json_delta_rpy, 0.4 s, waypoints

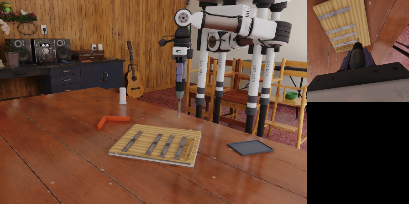R 655 29 266, 0 0 -100, -93 -37 1, 34. Base. Camera 1497 557 439, -76 -60 -27, -62 78 2

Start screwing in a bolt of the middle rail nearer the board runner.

{"arm": {"position": {"x": 12.0, "y": 29.9, "z": -48.0}, "rotation": {"roll": 0.3, "pitch": -0.4, "yaw": 1.4}, "grip": 0.00}, "base": {"forward": 0.0, "left": 0.3, "turn_left": 0.0}}
